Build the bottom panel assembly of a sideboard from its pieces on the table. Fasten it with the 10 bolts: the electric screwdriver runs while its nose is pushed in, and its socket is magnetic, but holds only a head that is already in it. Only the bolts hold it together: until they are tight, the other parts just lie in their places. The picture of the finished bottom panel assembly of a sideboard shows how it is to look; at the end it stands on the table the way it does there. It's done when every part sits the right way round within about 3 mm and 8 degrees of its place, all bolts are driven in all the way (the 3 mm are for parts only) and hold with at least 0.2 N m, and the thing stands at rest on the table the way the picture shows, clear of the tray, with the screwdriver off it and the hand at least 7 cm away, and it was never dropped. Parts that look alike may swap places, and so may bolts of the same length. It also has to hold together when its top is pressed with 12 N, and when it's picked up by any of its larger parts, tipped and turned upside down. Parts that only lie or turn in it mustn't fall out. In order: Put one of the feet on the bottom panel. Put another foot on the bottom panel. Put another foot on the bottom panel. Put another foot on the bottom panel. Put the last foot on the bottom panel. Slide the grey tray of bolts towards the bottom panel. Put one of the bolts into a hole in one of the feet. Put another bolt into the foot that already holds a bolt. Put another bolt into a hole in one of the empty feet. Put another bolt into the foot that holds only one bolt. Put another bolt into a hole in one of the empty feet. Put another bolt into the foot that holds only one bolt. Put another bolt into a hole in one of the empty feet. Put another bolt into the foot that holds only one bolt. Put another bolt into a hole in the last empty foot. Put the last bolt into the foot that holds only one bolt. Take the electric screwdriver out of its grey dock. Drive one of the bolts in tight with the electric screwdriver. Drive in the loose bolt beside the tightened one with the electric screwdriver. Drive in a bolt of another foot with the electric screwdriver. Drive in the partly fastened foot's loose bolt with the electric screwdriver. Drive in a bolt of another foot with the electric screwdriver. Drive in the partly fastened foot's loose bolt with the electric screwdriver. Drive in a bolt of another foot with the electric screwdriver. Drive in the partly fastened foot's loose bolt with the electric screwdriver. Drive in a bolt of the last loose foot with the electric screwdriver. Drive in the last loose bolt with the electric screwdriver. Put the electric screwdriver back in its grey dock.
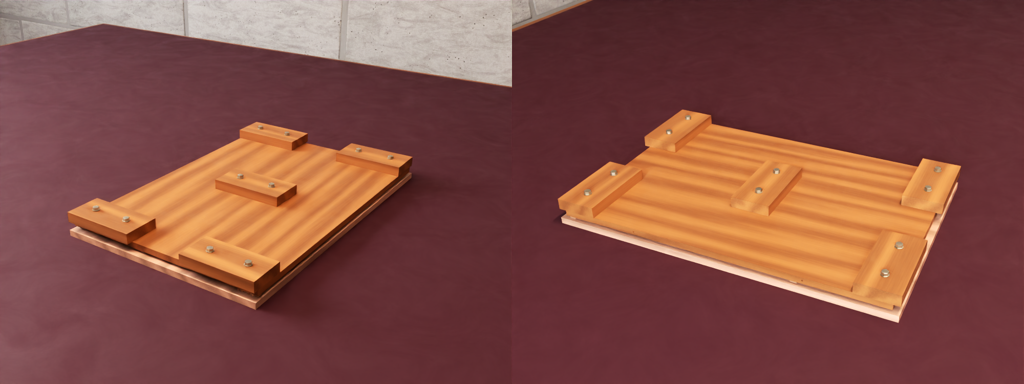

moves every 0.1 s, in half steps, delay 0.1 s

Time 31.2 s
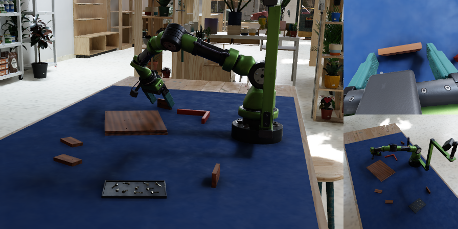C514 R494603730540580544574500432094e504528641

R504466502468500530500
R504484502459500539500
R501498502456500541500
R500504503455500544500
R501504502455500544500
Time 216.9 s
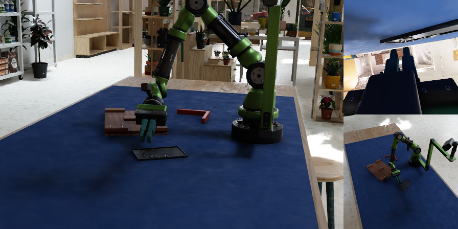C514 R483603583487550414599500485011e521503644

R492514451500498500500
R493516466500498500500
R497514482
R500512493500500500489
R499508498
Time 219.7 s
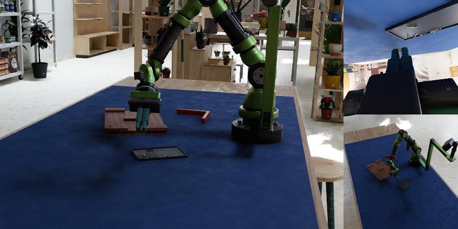C514 R479594590495572431600501494006e531493633

R483480613555488495500
R481484617556486496500
R480488620556486499500
R477492622557486501500
R475496623558486503500
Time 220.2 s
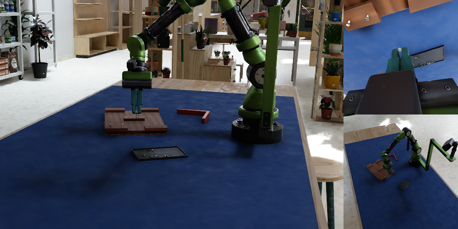C514 R473590619501596471600500505006e536490629

R474502622558486505500
R476506621558486505500
R476512618556486506500
R477518615555486508500
R484526585541490505500
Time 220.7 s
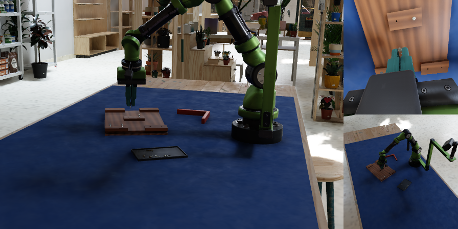C514 R465591655494596529598500519006e531493623

R491530543522494504500
R496524518
R499510506503498500500
hold
hold
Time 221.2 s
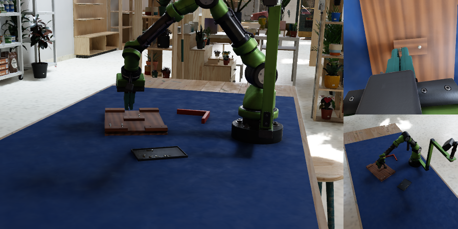C514 R464596661491592538598500522006e528495621

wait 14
R500506500
R502518499
R503528498
R503526498
R500520500
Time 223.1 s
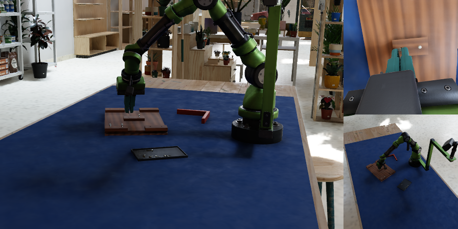C514 R464600661491592538598500522006e526497621

R500516500
R500510500
R500504500
hold
hold
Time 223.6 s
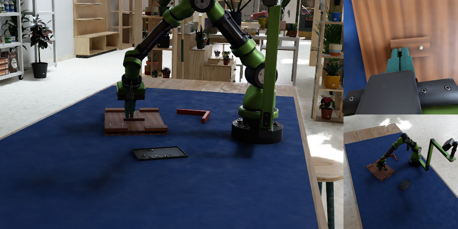C514 R464603661491592538598500522006e524498621

R500500500
R500500500500500500514
R500500500500500500512
hold
hold
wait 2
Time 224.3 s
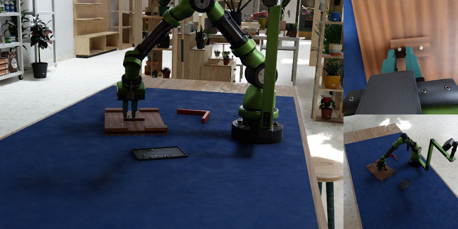C514 R464603661491592538598500522019e524498621

hold
hold
hold
hold
hold
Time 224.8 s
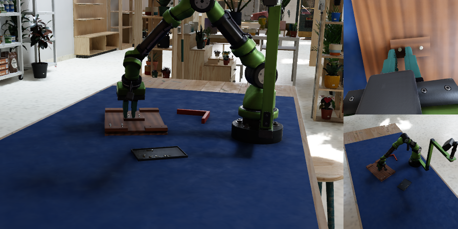C514 R464603661491592538598500522018e524498621

hold
hold
hold
Re497502490
hold
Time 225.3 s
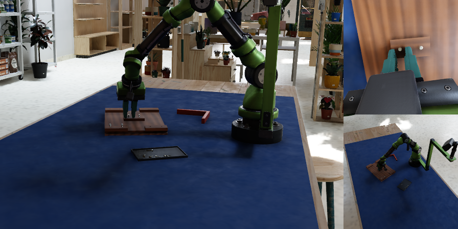C514 R464603661491592538598500522018e524499620

hold
hold
hold
hold
hold
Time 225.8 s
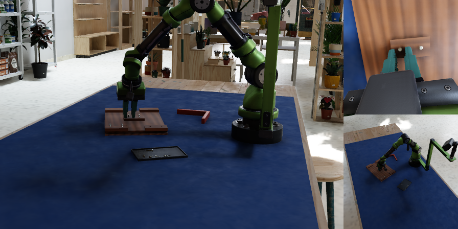C514 R464603661491592538598500522018e524499619

hold
hold
hold
hold
hold
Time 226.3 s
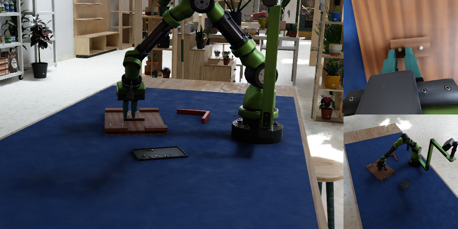C514 R464603661491592538598500522018e524499619

hold
hold
hold
hold
hold
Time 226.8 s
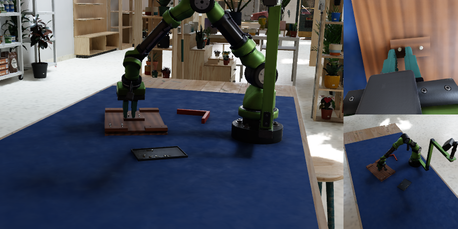C514 R464603661491592538598500522018e524499619

hold
hold
hold
hold
hold
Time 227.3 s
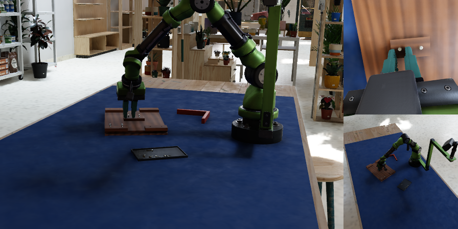C514 R464603661491592538598500522018e524499619

hold
hold
hold
hold
hold
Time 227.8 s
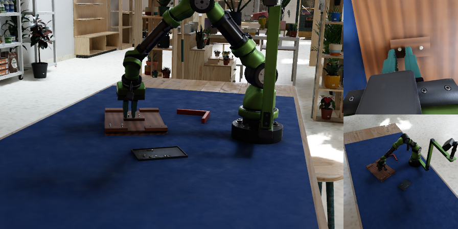C514 R464603661491592538598500522018e524499619

hold
hold
hold
hold
hold
